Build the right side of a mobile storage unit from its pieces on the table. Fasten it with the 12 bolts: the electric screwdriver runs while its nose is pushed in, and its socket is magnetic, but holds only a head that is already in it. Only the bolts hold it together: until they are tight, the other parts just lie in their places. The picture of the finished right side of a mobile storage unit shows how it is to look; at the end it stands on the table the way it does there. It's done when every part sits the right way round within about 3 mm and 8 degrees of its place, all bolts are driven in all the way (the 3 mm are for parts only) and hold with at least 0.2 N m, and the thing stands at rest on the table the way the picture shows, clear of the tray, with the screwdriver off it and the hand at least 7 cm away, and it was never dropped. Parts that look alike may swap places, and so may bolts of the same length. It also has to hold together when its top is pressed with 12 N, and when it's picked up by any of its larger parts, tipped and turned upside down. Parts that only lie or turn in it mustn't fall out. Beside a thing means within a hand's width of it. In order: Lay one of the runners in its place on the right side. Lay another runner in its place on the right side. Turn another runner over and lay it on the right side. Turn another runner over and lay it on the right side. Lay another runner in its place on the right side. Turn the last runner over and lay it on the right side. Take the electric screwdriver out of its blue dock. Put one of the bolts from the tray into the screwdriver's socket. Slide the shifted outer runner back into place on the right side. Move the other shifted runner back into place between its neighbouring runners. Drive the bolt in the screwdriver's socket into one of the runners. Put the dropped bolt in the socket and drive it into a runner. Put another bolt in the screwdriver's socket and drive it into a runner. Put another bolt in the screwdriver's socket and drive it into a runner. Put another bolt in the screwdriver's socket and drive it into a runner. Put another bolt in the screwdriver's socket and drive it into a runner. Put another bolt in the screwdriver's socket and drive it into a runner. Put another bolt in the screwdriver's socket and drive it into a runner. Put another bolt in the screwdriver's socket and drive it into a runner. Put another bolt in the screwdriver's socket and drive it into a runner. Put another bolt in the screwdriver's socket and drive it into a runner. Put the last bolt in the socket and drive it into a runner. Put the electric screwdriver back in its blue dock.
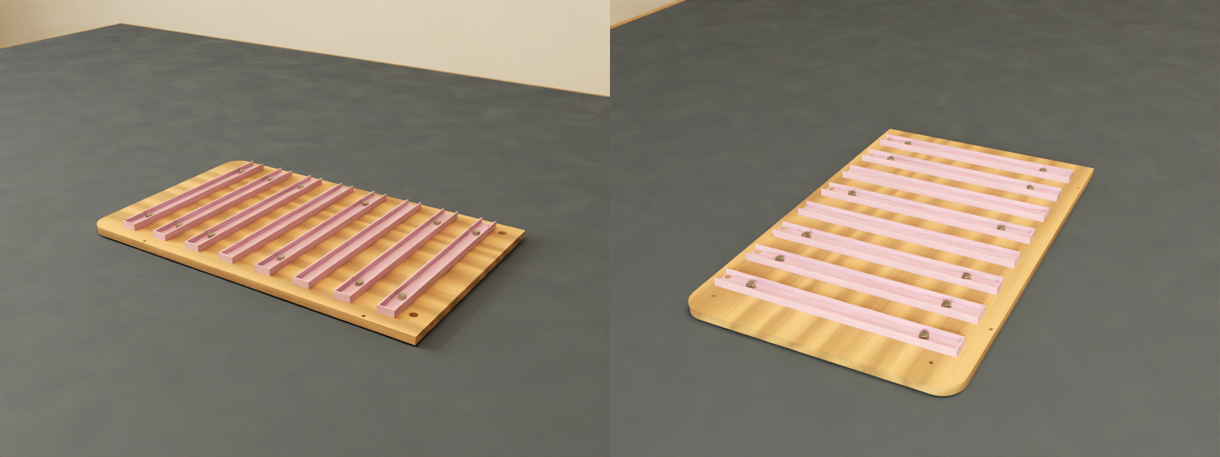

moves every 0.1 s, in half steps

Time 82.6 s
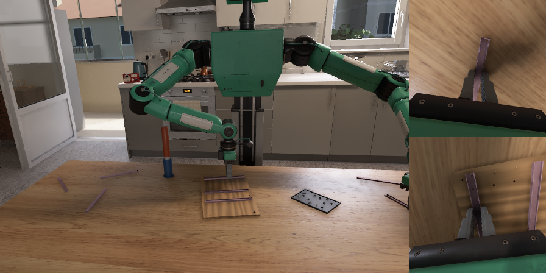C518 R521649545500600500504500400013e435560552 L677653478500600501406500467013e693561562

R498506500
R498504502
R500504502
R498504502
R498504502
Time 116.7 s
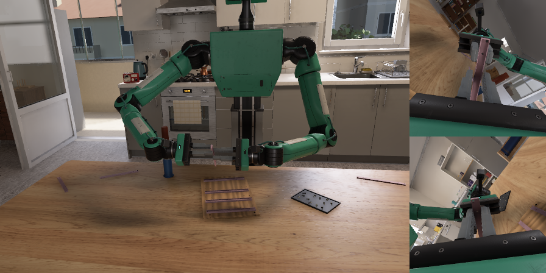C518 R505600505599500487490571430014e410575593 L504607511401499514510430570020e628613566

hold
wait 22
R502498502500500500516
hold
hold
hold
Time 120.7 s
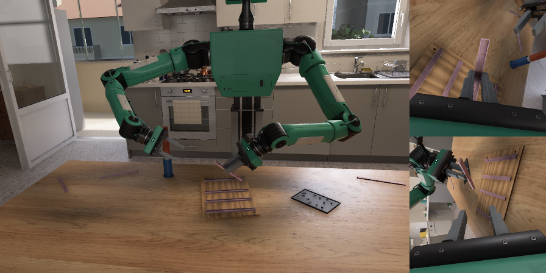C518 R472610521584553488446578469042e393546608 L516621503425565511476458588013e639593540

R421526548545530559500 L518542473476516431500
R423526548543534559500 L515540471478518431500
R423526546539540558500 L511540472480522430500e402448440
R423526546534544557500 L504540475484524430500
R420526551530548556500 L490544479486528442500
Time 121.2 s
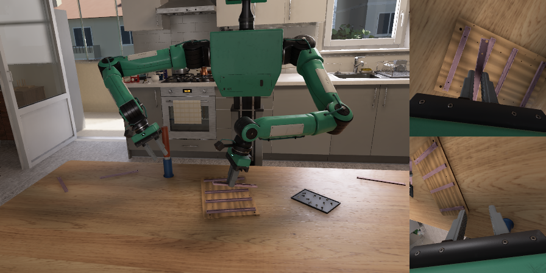C518 R451617533542590493411543518042e390534616 L519632495479598503478492597013e618579524

R418528553526552554500 L472554481490532457500
R414530554519556551500 L469560487494528475500
R412532556514558544500 L479558494496518490500
R409534559511558529500 L492550499
R409534559506554513500 L498534502500502502500
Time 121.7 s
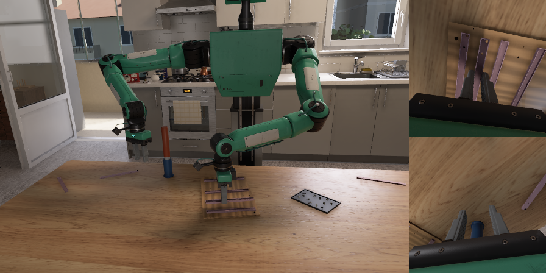C518 R427626547502600499424502565042e389532624 L513647492501600500496500600013e599577523

R409534559503552504500 L498516502
R409534559500550502500
R410530556500546500500
R410528552500540500500
R411526550500530500500
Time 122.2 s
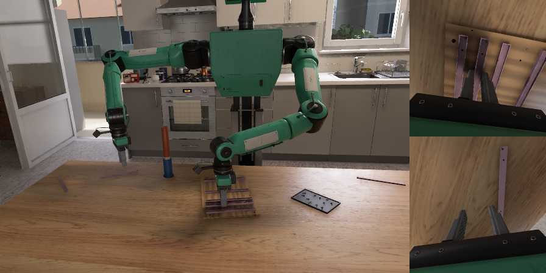C518 R402635561501600500459501591042e389527638 L512649492500600500497500600013e598577524

R415522547500516502500
R430516539500506502500 L502498502
R454512524
R478508512
R493502505
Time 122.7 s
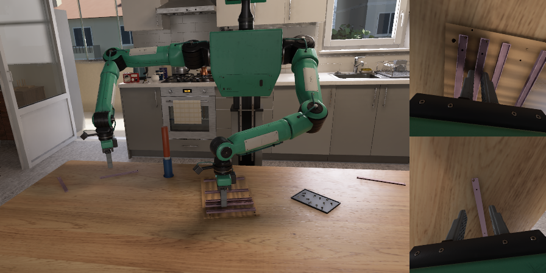C518 R387640569501600500466500594042e390525642 L512649492500600500496500600013e599577524

hold
hold
L502498502
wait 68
R498502500498502500488
R490510500 L501502504
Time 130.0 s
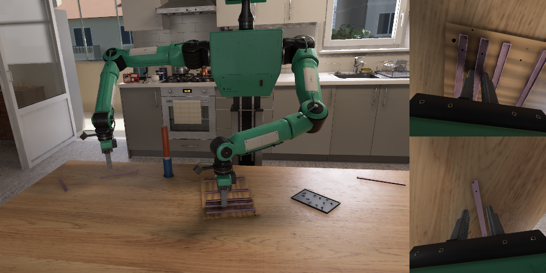C518 R386640569500600499467501594030e390525642 L512649492500600500496500600013e599577524

R483524497 L501504504498500500500
R477538494
R479542494 L502502502
R487536496 L502504502
R496528499 L502504502
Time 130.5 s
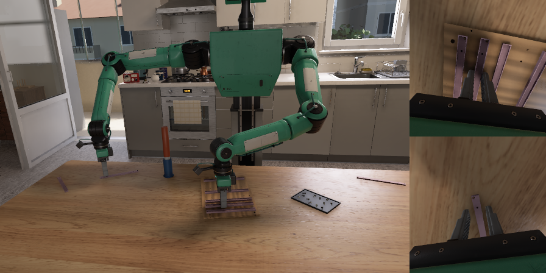C518 R381650567501600499467501594030e389530636 L512650492500600499496501600014e598578524

R500522502 L503506504
R500514502e499506480 L503508504
hold
R502498498
hold
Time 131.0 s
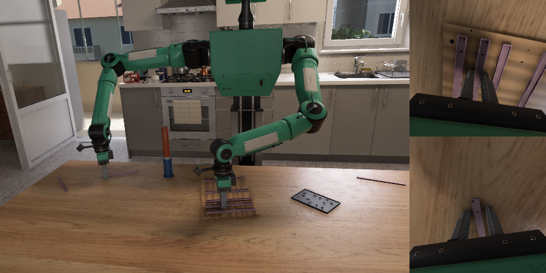C518 R381653567500600499467501594030e389531633 L512651492500600499496501600014e598578524

hold
R502496502500500500482
hold
R502498502
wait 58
L502496502
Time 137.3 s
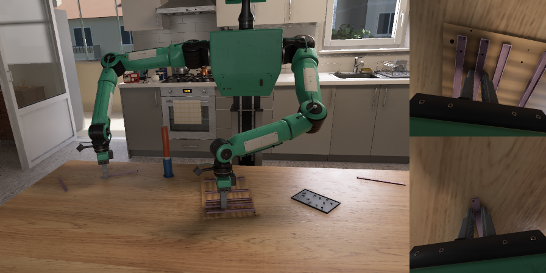C518 R381653568500600499467501594014e389531633 L512651492500600499496501600013e598578524

L502488502
L502484500500502500500
hold
hold
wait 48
L502500502500498500500
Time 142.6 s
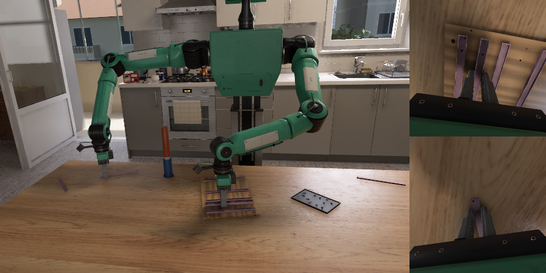C518 R381653568500600499467501594014e389531633 L512649492500600500497501600013e598577524

L502502502
L502502502
L502502502
L501504504
L501504504
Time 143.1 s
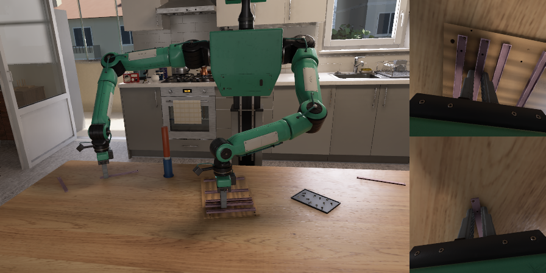C518 R381653568500600499467501594014e389531633 L512651492500600500496500600013e598577524

L502502502
hold
L502500502
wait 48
L502498502
L502494502
L502486502
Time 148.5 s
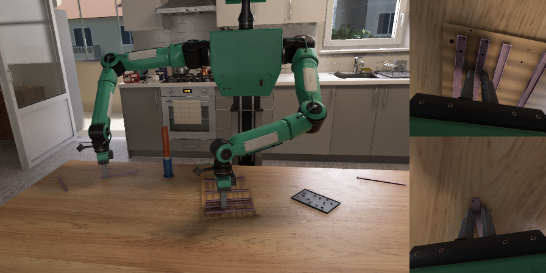C518 R381653568500600499467501594014e389531633 L512651492500600500496500600013e598578524

L502484500
hold
hold
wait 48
L502500502
L502502502
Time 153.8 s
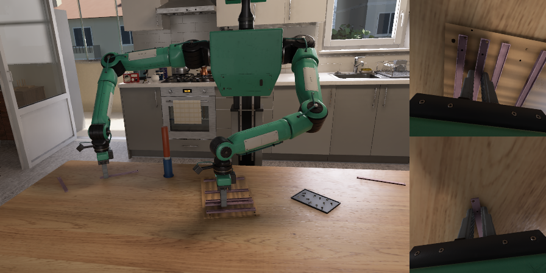C518 R381653568500600499467501594014e389531633 L512649492500600500496500600013e598577524

L502504502
L502504502
L502504502
L502504502
L502504502
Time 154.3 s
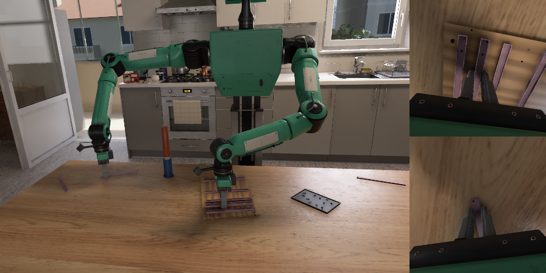C518 R381653568500600499467501594014e389531633 L512651492500600500496500600013e598578524

L503502504
hold
hold
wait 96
R502492502 L500502502500502500511
R500482502
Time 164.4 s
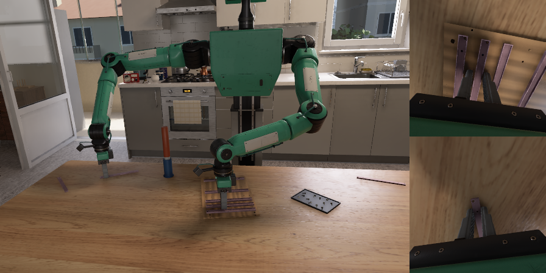C518 R381652568500600499467501594014e389531634 L512651492500600499497501600024e598578524

R500462500
R502440502 L501502506500500500500
R504418499500494500500 L501492506
R505400495500488500500 L501476504
R510390488500484500500 L500446500500488500518e505492491
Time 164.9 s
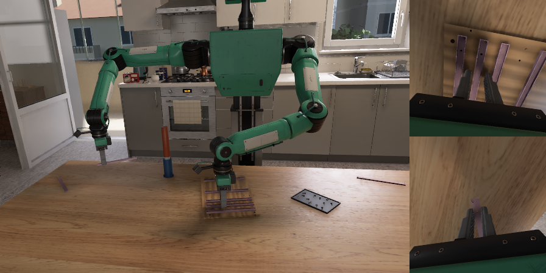C518 R381633567500600499461501592014e390525642 L512648492501600499496501600024e598577524

R517388481500480500500 L500418500500466502500
R525394467500478500500 L500406500505452515500
R534404451502478500500 L502410498510446535500
R546422437502478500500 L506420501517444550500
R556440427500476500500 L507426503522446557500
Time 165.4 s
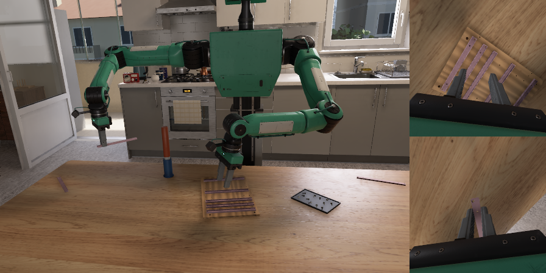C518 R389609555500600500444500583014e390523645 L512626492474596504455484588042e611578523

R562456422500476500500 L510432508529450560500
R567468419500476500500 L512438512533454561500
R571478417500476500500e497516411 L517442517537458562500
R572484414500474500500 L524444520541462562500e566564576
R577488417499474496500e503514404 L529446525545468561500
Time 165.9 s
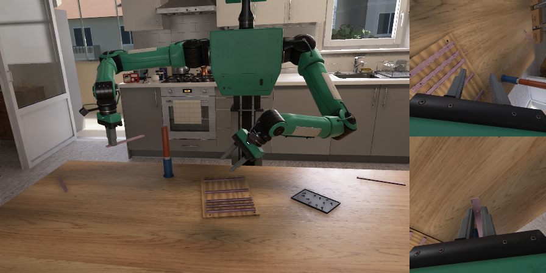C518 R407603533500600500427500568014e389528625 L516610496426566511449433554042e633591537

R582490421499474492500 L533452529547472561500
R588486424495474481500 L534446531549476560500
R600496434492474465500 L537450536553482562500
R607496441487474451500 L523448541551488558500
R615492447482474442500 L502448544542492552500
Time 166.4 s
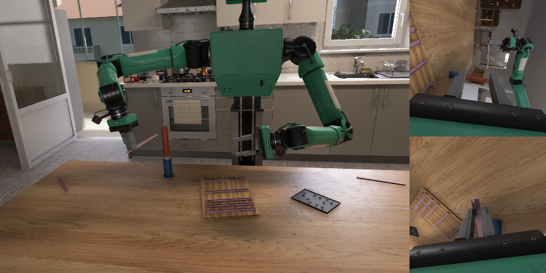C518 R429601516524597497416522550014e391532607 L524598503403519515483402513042e642606560

R620490457479476437500e511526468 L480458538529496538500
R622488464476478433500 L467478522514500520500
R625484470473480430500 L471494509
R625482474473482428500
R624480480471486430500
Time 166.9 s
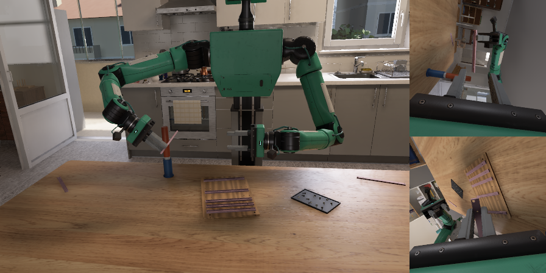C518 R464597506579560490443579521014e395543600 L518593508401500515500400500042e636611566

R622480487472490432500
R618482490472494434500
R613484486477498437500 L500498502
R607486485482500446500
R599488487489500459500
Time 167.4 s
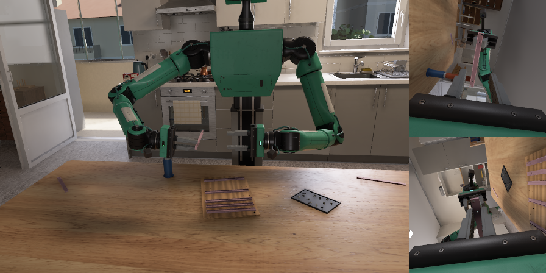C518 R493594502599508487492600501014e404565594 L518593509401500515500400500042e636611566

R582492492495500472500e540550473
R558496496
R532498498
R514498502
hold
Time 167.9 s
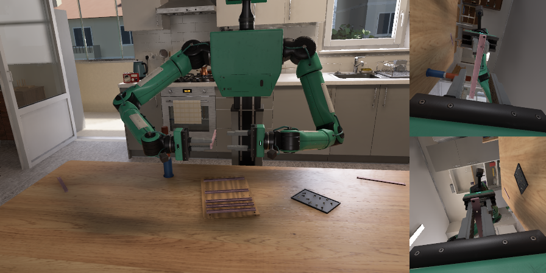C518 R504593500599500487500600500014e410572590 L518593509401500515500400500042e636611566

hold
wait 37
L498498502500500500488
L485498505500498500500e482504499
L467498506
L453500508502498498500
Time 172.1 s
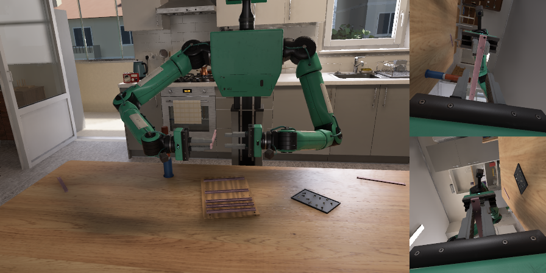C518 R504593500599500487500600500014e410572590 L514593509401500514500400500030e633612566

L449500509
L459500509500498500500
L473498507
L489498504
hold
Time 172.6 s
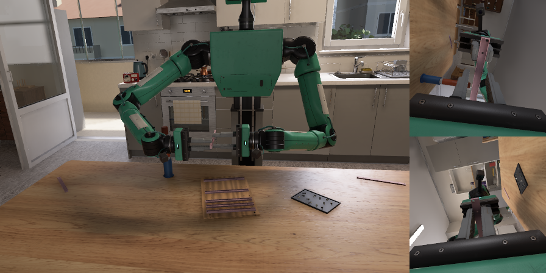C518 R504593501599500487500600500014e410572590 L505593510401501513499400500030e627612565

hold
L502498502500500500481
hold
hold
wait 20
R502498502500500500516
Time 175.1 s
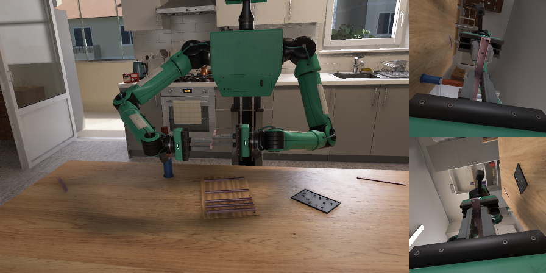C518 R504593500599500487500600500014e410572590 L505593510401501513499400500013e627612565

hold
hold
hold
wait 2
R496498503 L506496501
R485498505 L516498499
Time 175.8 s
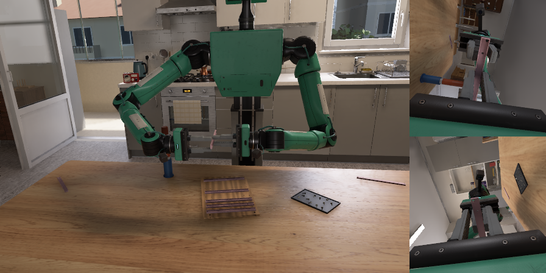C518 R503593501599500487500600500030e410572590 L505593510401501513499400500013e627612564

R465500508498500502500 L526504499495500495500
R440506515499500508500 L532518498482502479500
R419514522500500520500 L530534499467504465500e544470460
R403522527498500537500 L522548500459508452500
R398526532496498549512 L513558502454512445500
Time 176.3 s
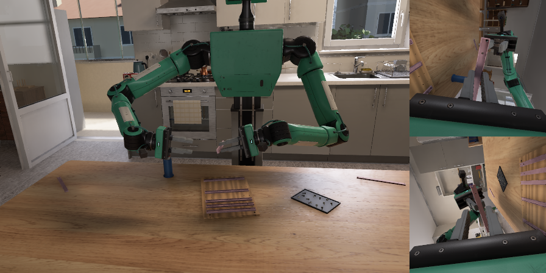C518 R483597505597519486481598499031e402564597 L511602510406531513473407524013e636607558

R396528532496496560500 L508558501453516441500
R398530534497494565500 L506558501455520441500
R400528532498492571500 L506554499457526441500
R402528533499490573500 L506550501459530442500
R404528533499488573500 L506548501463532441500
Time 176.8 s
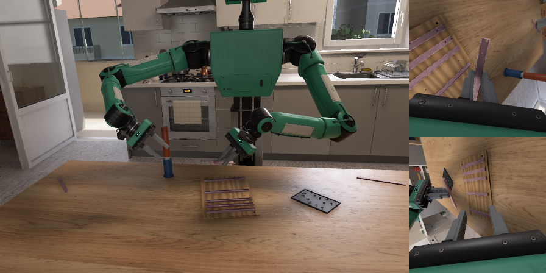C518 R456605513570571490428569494042e394545606 L512617509438578508443448564013e633593539

R403530535499486573500 L507548503468536443500
R400530534500484571500 L507546503472542442500
R400530532502484569500 L509546503475544441500
R400530532503484564500 L509546503480548443500
R402528533504482556500e498486502 L507552503483552450500e417468476
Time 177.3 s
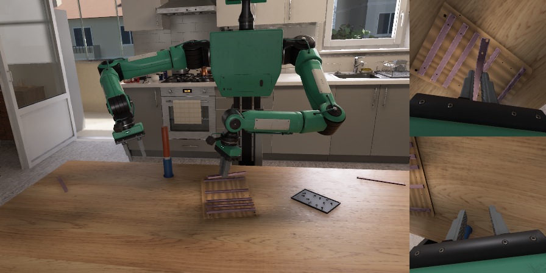C518 R429614522517598497403517482042e391537609 L514630510487599502461493592013e615580525

R403526535503480542500 L500564502488560468500
R403526535503480528500 L497572505495558483500
R401528536503482516500 L496570503499542492500
R400528532501482506500 L496558503500522498500
R400532532500482500500 L498540502
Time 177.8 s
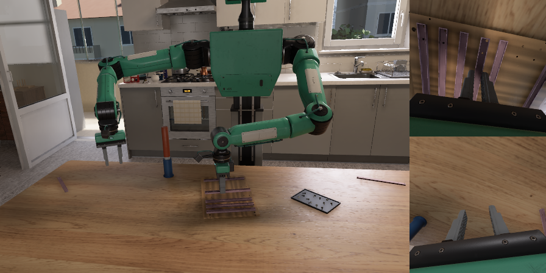C518 R403621530500600500406500465042e390535617 L512647510500600500496500600013e604580525

R400530532500482500500 L502524502498502502500
R402528531500484500500 L502510502
R402526531500484500500 L502502502
R400526532500484502500 L502498502500500500500
R398526532498486502500
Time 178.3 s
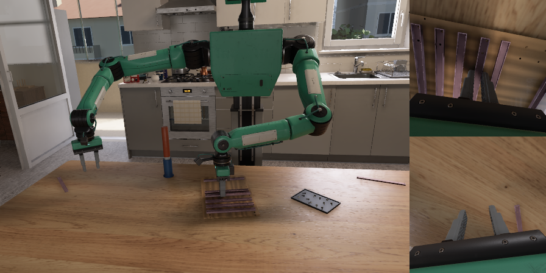C518 R376630538500600500412500452042e389535622 L513649510500600499497501600013e604581525

R402528533498488500500
R403528535500488500500e502508487
R403528535500488502500
R402524529498490502500
R408520530
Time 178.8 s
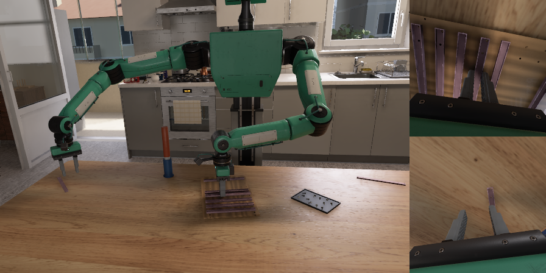C518 R349638546500600500418500443042e390538619 L513649510500600500497500600013e604581525

R419516526
R444512518
R469508509
R489502506
hold
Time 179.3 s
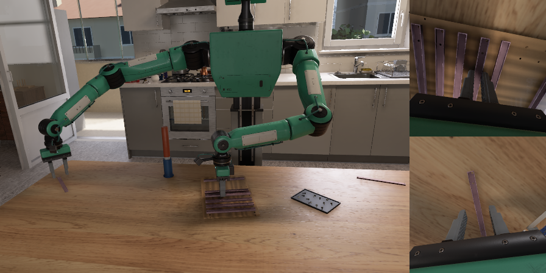C518 R338641550500600500418500443042e391542614 L513649510500600500497500600013e604581525

R502496502
hold
hold
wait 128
R502504502500500500488 L500500502
R505520503
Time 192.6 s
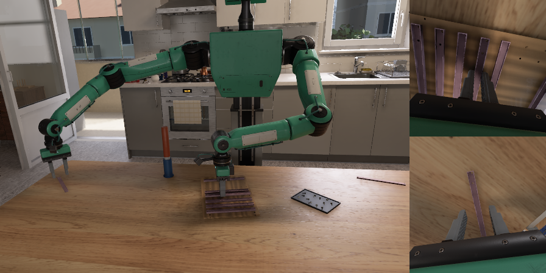C518 R338641550500600500418500443034e391542614 L512649510500600500497500600013e604581525

R505534503500498500500 L500502502
R504542501 L502502500
R504542501 L502504500
R504532501500500502500 L502504500
R502518502
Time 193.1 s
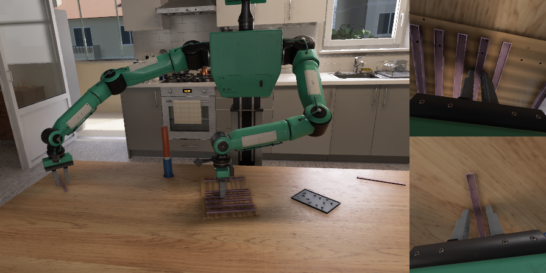C518 R339652550500600500418500443030e394549610 L512651510500600500497500600013e603582525

L502502502
R502498502
R502496502500500500482 L502504502
hold
hold
